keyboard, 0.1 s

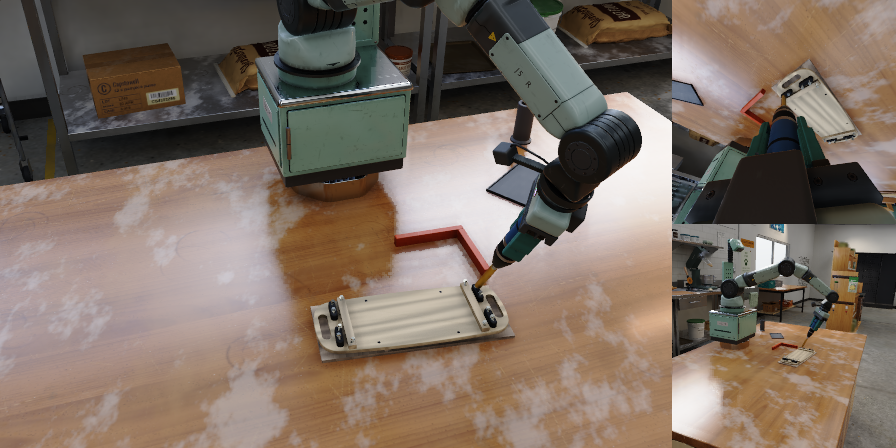R 268 612 794, -21 91 36, -37 26 -89, 37. Camera 1541, 0 59 81, 100 0 0

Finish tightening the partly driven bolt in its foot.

> a1 r4 w3 k1 l1 x10
